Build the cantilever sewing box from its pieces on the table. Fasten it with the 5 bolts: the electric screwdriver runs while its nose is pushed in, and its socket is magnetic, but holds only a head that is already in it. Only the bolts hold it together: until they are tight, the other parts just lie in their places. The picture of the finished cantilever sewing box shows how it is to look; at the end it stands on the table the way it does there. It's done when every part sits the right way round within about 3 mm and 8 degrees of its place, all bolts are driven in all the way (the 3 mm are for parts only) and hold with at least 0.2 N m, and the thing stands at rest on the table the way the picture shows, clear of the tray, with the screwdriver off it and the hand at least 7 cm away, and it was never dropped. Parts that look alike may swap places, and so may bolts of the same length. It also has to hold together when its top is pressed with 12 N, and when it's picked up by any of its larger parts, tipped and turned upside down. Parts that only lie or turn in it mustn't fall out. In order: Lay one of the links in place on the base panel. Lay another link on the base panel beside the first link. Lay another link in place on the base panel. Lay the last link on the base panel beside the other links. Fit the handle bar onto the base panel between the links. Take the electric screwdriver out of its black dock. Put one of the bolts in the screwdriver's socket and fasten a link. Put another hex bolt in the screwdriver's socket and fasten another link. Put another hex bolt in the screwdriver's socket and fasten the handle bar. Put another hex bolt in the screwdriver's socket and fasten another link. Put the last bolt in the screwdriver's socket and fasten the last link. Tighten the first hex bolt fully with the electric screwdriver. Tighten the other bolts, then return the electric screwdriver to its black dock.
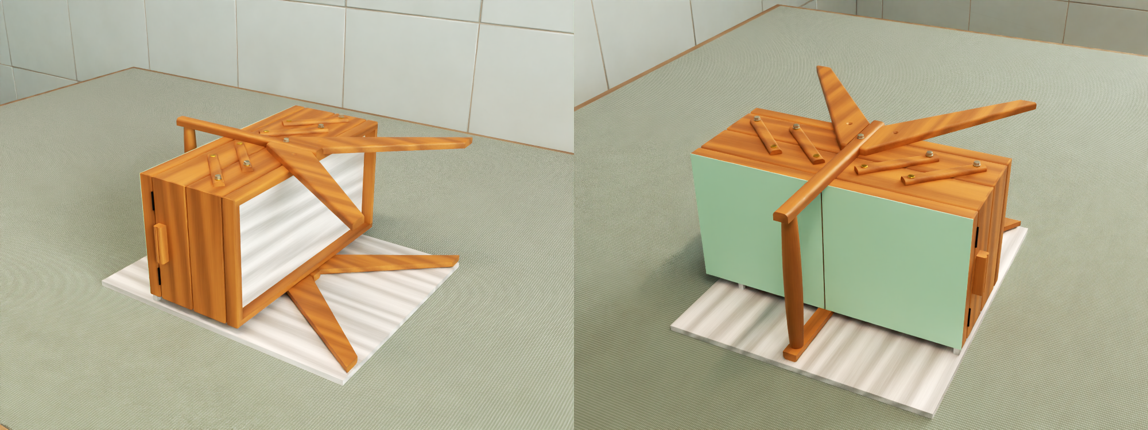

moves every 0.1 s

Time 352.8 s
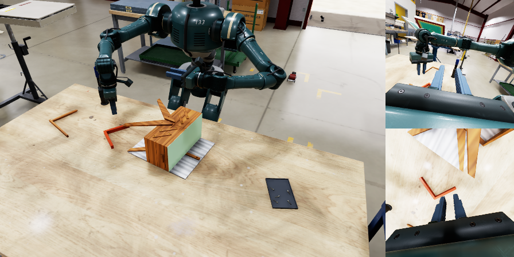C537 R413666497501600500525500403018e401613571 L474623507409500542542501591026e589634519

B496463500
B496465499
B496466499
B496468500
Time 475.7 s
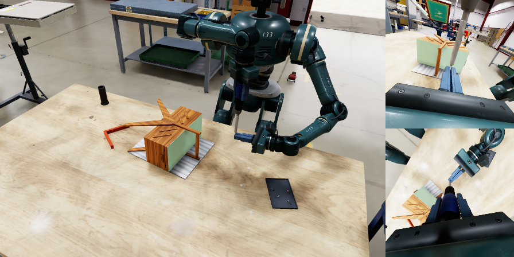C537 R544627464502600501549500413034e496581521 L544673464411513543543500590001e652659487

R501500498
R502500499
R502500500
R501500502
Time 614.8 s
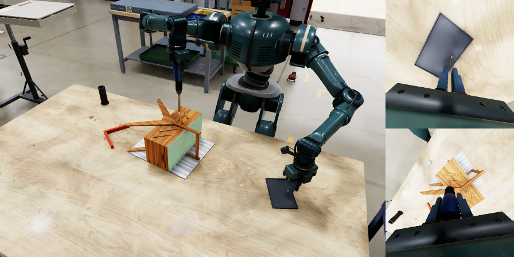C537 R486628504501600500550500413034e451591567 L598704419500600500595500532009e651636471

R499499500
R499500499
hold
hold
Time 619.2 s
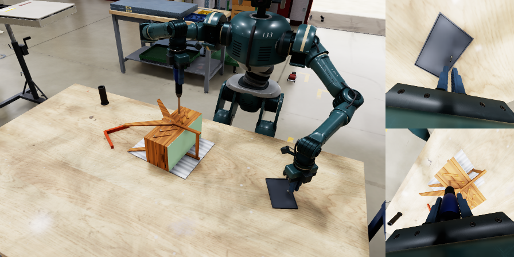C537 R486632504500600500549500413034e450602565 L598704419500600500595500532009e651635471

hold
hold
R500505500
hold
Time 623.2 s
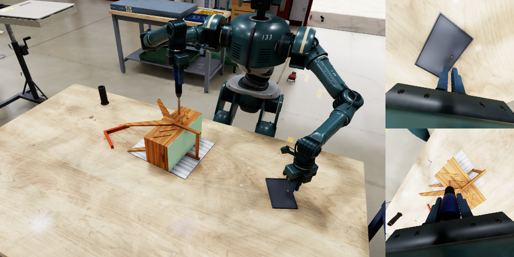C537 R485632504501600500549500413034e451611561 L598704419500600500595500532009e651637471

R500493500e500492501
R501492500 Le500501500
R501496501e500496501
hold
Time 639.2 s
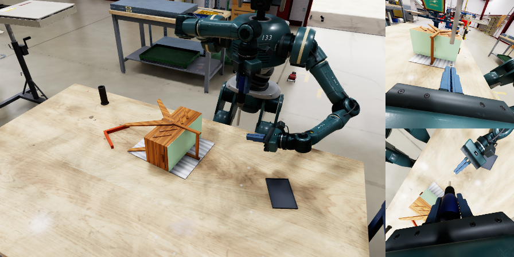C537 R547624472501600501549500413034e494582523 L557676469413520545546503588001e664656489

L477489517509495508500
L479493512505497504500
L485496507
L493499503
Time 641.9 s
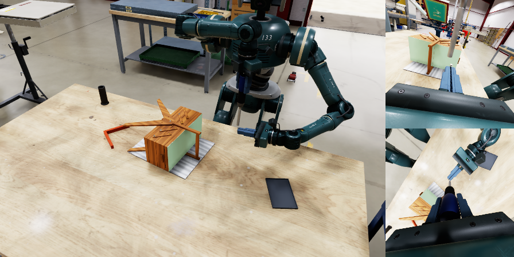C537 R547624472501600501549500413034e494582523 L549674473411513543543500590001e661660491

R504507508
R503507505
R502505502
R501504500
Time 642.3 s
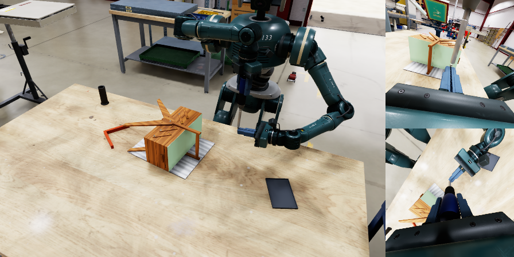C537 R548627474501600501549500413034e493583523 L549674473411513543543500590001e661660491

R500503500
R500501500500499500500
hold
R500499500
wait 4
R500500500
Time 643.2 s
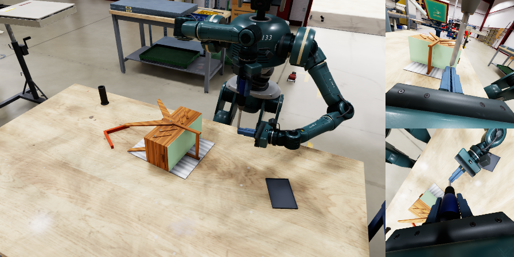C537 R548628474501600501550500413034e492584523 L549674473411513543543500590001e661660491

R500501500500501500500
R499501501
R499501500 L500499500
hold
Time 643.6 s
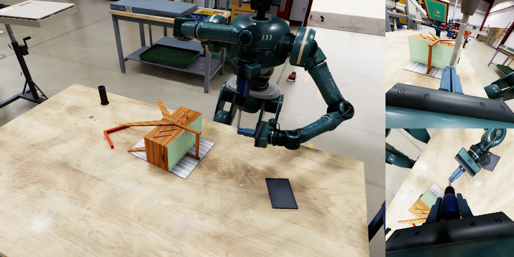C537 R548629474501600500549500413034e492584523 L549674474411513543543500590001e661660491

R500500498
R501500499
R502500500
R502500501
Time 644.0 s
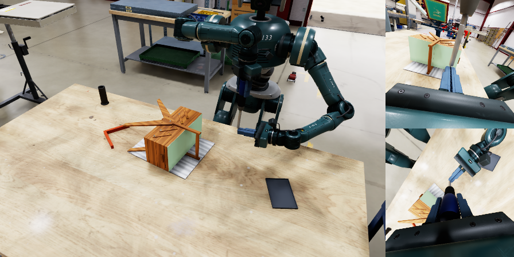C537 R548629474501600501549500413034e493584523 L549674473411513543543500590001e661660491

R501500502
R499500502
R498499501501502499500
R499500500501510500500
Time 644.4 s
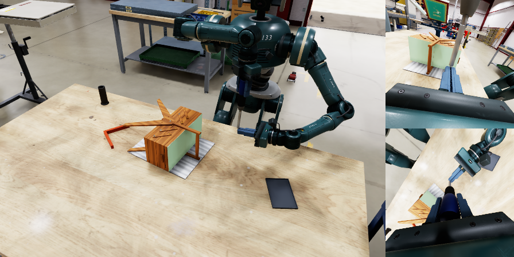C537 R548629474501600500548500412034e492584523 L549674474411513543543500590001e661660491

R500500500501516500500
R501500500501518500500
R500500500500519500500
R500500500500519500500
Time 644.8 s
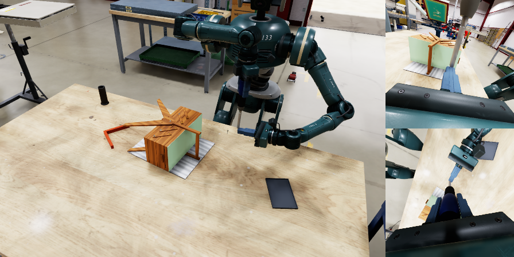C537 R548629474501600500523500403034e492583523 L549674473411513543543500590000e661660491

R500499501500519500500
R500499500500498500500 L500500500
hold
hold
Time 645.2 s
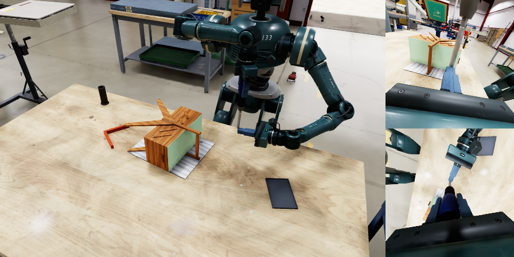C537 R548629474501600501517500401034e492583523 L549674473411513543543500590000e661660491

hold
hold
hold
hold
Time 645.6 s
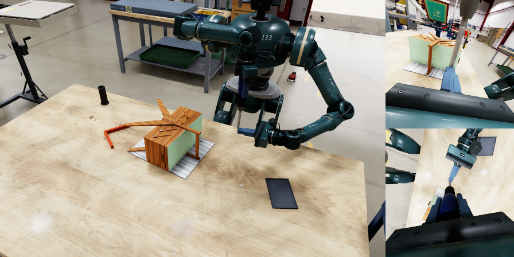C537 R548629474501600501517500402034e492583523 L549674473411513543543500590000e661660491

hold
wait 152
R499493500 L506500498
R498485501 L513501495499500499518
R489481506 L505508500497501495500
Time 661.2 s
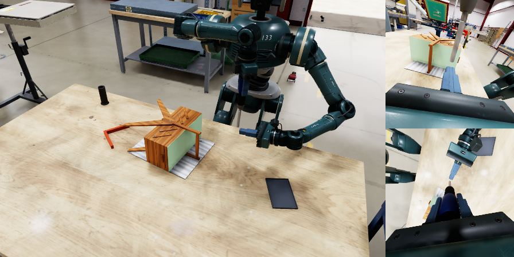C537 R548626474501600501517500402034e492582524 L551674472411514543543500590000e663659491

R476483513 L488517511495502491500
R464487518 L476523519493503488500
R458490519 L471526523493503486500
R457491519 L470526524493503486500
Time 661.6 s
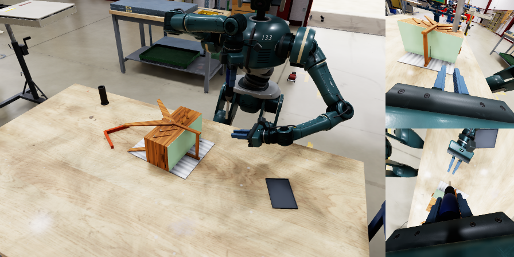C537 R534621481502600500517500402034e480580532 L543683479416532544547500588018e657658487

R457491518 L469525525492503486500
R457490518e472499529 L468525524492503487500
R457489520 L467524523493503488500
R458489520e476498532 L469523521495502491500
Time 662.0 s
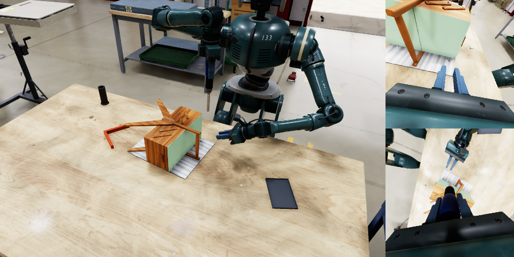C537 R514617489501600500517500402034e467581545 L528695490427553543551501586018e642659481

R459490519e480493534 L472523519497501495500
R461490519 L479520515
R465491519 L485514510
R472493515e490499523 L492507505
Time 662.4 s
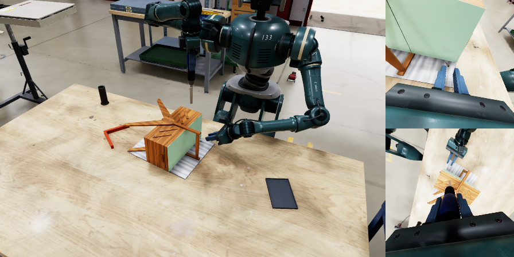C537 R497613498501600500517500402034e459580558 L518703497430557543552500585018e631662482

R481495509e496493519
R490496504
hold
R499499500 L500500500
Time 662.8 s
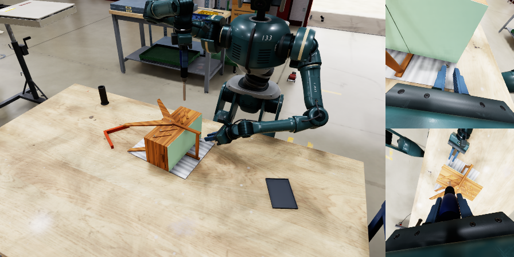C537 R491612501501600501518500402034e458579563 L518704497430557543552500585018e631662482

hold
hold
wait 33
L499500500500500499495
L496504502
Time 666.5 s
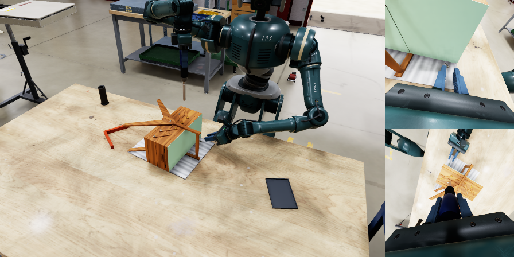C537 R491612501501600501517500402034e458579563 L518704497430558543552500585013e630662482

L493508504
L491510506
L489510506
L491509505499499500500
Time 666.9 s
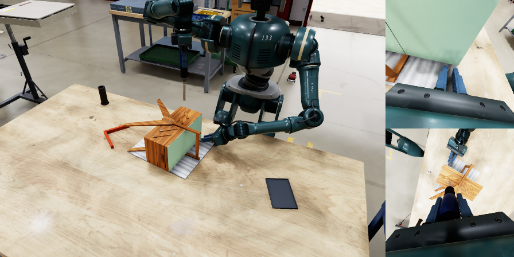C537 R491612501501600501517500402034e458579563 L514708499430558543552500585013e626664483

L493506504
L496504503
L497504502
hold
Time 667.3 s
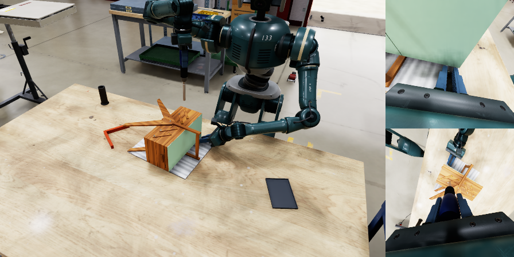C537 R491612501501600501517500402034e458579563 L511710500430558542551500586013e624665485

hold
L500500500
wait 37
L499501501
L498501501
hold
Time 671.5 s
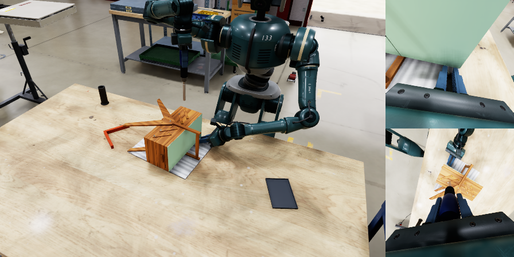C537 R491612501501600501517500402034e458579563 L511710501430558542551501586013e623665485

hold
hold
hold
hold
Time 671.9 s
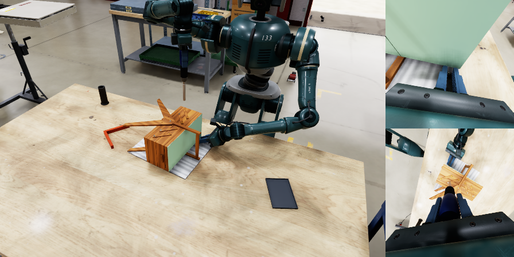C537 R491612501501600501517500402034e458579563 L511710501430558542551501586013e623665485

hold
hold
hold
hold
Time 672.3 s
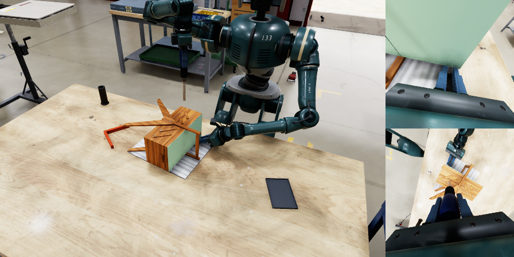C537 R491612501501600501517500402034e458579563 L511710501430558542551501586013e623665485

hold
hold
hold
hold
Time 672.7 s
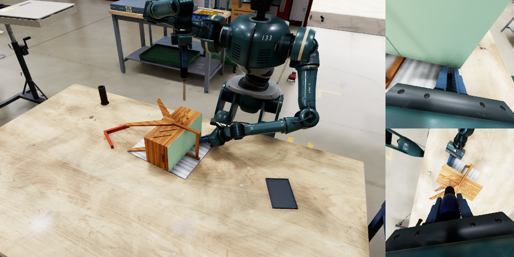C537 R491612501501600501517500402034e458579563 L511710501430558542551501586013e623665485

hold
hold
hold
hold
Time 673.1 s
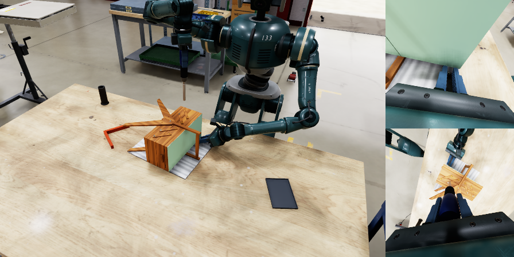C537 R491612501501600501517500402034e458579563 L511710501430558542551501586013e623665485

hold
hold
hold
hold
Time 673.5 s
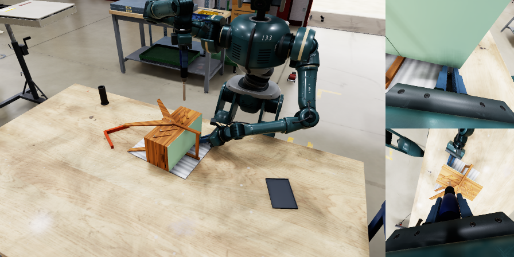C537 R491612501501600501517500402034e458579563 L511710501430558542551501586013e623665485

hold
hold
hold
hold
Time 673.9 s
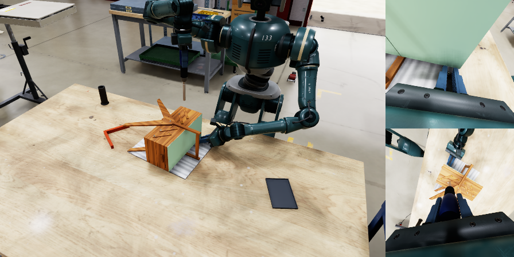C537 R491612501501600501517500402034e458579563 L511710501430558542551501586013e623665485

hold
hold
hold
hold
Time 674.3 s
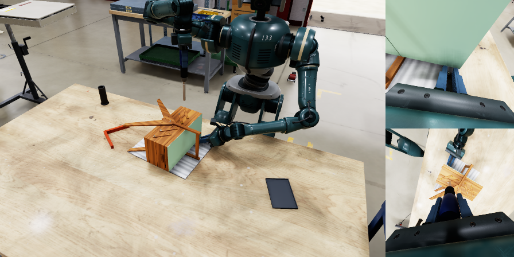C537 R491612501501600501517500402034e458579563 L511710501430558542551501586013e623665485

hold
hold
hold
hold
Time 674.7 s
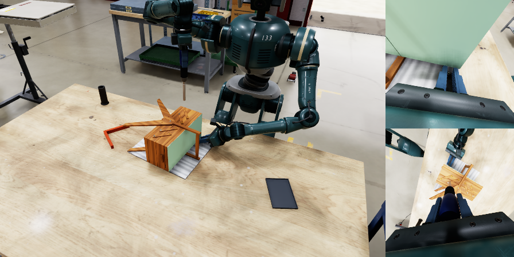C537 R491612501501600501517500402034e458579563 L511710501430558542551501586013e623665485

hold
hold
hold
hold
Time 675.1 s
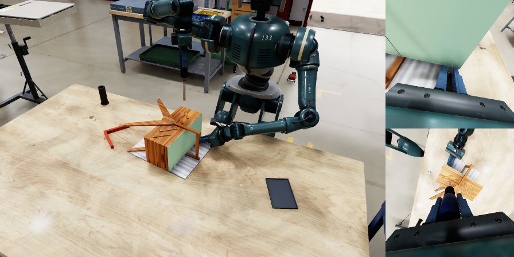C537 R491612501501600501517500402034e458579563 L511710501430558542551501586013e623665485

hold
L500501500500500500497
L500501500500500500496
hold
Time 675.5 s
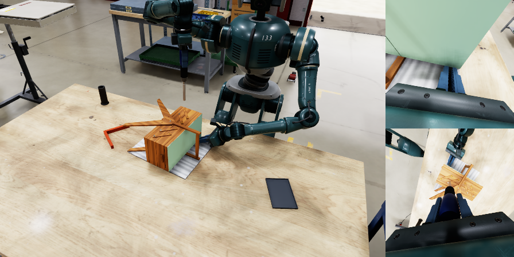C537 R491612501501600501517500402034e458579563 L511710501430558542551501586008e623665485

L500501500500500500497
hold
hold
L503500499
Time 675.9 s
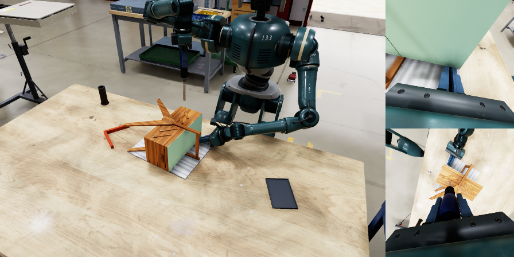C537 R491612501501600501517500402034e458579563 L511710501430558542551501586006e623666485

L508498496500500499500
L514497492500500499508
L519497489
L523499486
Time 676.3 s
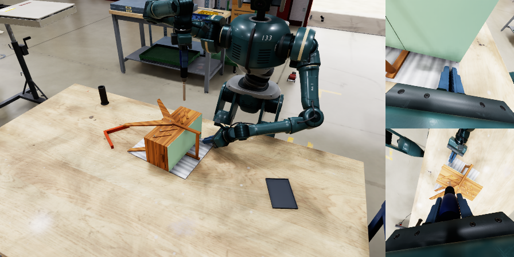C537 R491612501501600501517500402034e458579563 L517710498430559541551500586006e629664484

L525499485
L525499484
L524499485
L522501487
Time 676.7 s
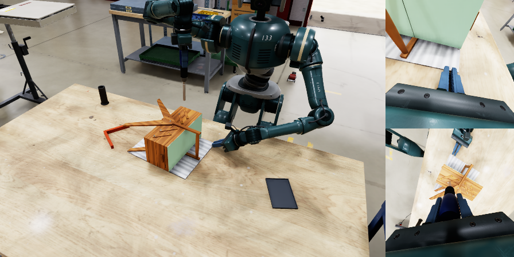C537 R491612501501600501517500402034e457579564 L528709491430558542551500586006e638662483

L520504488
L516504490
L511503492
L508503494
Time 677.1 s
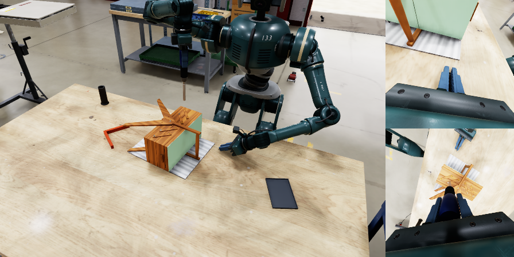C537 R491612501501600501517500402034e457579564 L535711486430558542552500586006e644662484

L507503495
L506502496
hold
hold
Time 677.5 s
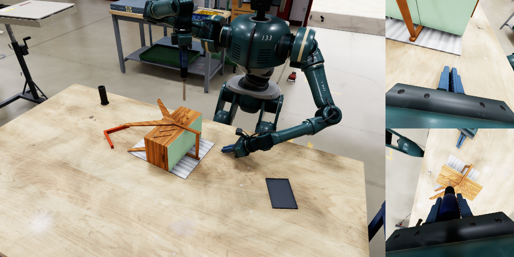C537 R491612501501600501517500402034e458579563 L537711485430558542552500586006e645661484

L500500500
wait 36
L500501500
L500502500500500500515
L500502500500500500509
hold
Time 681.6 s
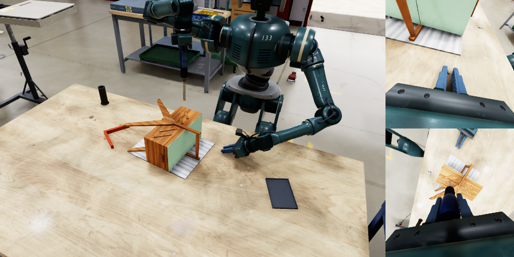C537 R491612501501600501517500402034e458579563 L537712485430558542552500586013e645662484

hold
L500499499
L500490500
L500481501
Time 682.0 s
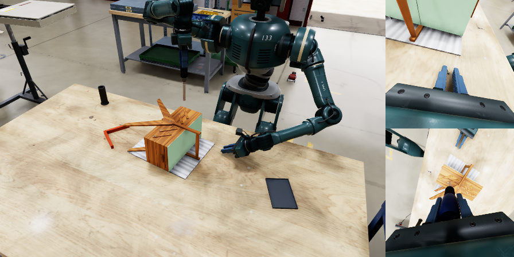C537 R491612500501600501517500402034e457579564 L537710485430558542552500586015e645661483

L500479500
L500481500
L500489500
L500497500
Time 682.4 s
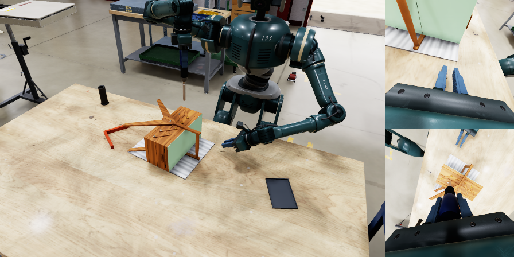C537 R491612501501600501517500402034e458579563 L537703485430559542551500586015e647658482

hold
hold
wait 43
L500494500499500500500
L500484501499502500494
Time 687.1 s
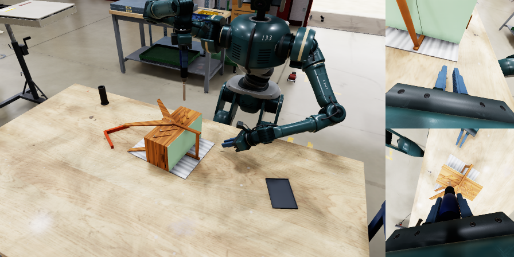C537 R491612501501600501517500402034e458579563 L537702485430559541552501586015e647658481

L500484501497506501500
L499493502494511502500
L499499502492515502500
L499501501491516502500
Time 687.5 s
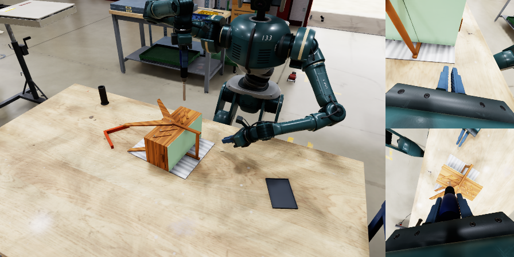C537 R491612501501600501517500402034e458579563 L537698485436561547564508576008e644656479

L499502501491516502500
L499501501492516502500
L499501501492516501500
L500501502491516501500
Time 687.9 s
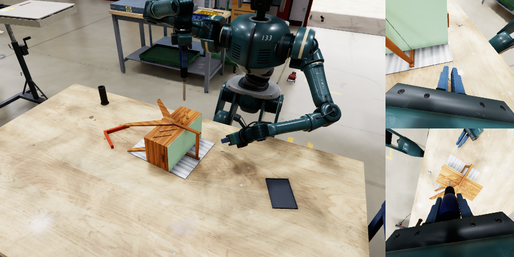C537 R491612501501600501517500402034e458579563 L536698486447566553580519557008e638654476

L500501502491517502500
L500501501492516502500
L499500501492516502500
L500500500491516502500
